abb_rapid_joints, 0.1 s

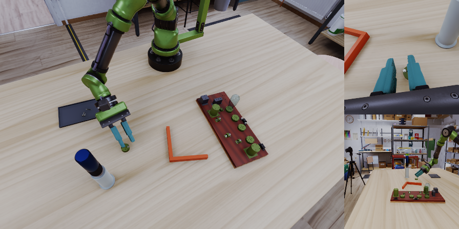R joints 43 44 -27 111 77 75 17, 344 -345 47, 80 6 -60, 7 -100 0, 24. Camera 622 -380 588, -45 34 -83, 52 85 7
MoveAbsJ [42.7,43.7,-26.9,110.8,76.6,74.7,16.7], vmax, fine, tool0;
g_MoveTo 24.1;

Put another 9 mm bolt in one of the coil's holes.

MoveAbsJ [34.3,42.7,-33.4,104.6,62.3,66.9,34.9], vmax, fine, tool0;
